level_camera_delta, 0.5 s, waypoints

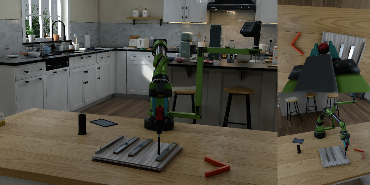R 91 344 1429, -2 91 -42, -100 0 6, 34. Camera 1327, 0 18 98, 100 -2 0

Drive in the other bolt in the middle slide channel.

R450475521500511500466
